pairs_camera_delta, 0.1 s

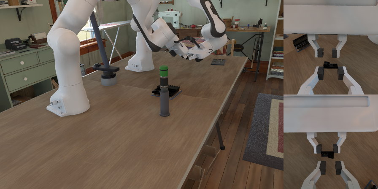R 264 -242 1429, 65 67 35, 27 23 -94, 19. L 301 -234 1450, -86 48 -14, -29 -24 93, 27. Camera 1251, -6 -92 -39

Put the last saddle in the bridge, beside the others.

R: position x=+3 y=+5 z=+2 rotation rx=+0.4 ry=+1.2 rz=-2.4 | L: position x=+0 y=+0 z=+0 grip=-10
